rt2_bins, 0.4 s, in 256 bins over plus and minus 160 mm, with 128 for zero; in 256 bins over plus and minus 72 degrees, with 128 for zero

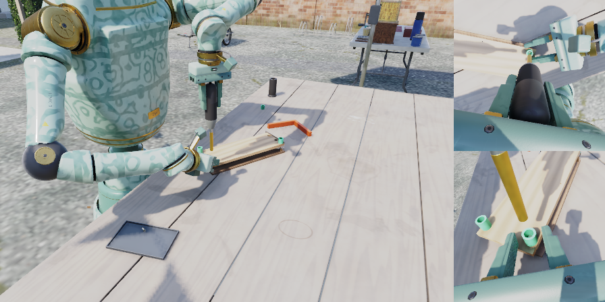R 371 -19 51, 3 88 -47, 100 -3 0, 34. L 373 -12 239, -1 0 -100, -57 -82 0, 36. Base. Camera 812 -804 577, -38 79 -48, 90 44 0

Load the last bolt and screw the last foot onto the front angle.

0 128 125 134 128 127 128 176 128 133 133 128 128 128 197 128 128 128
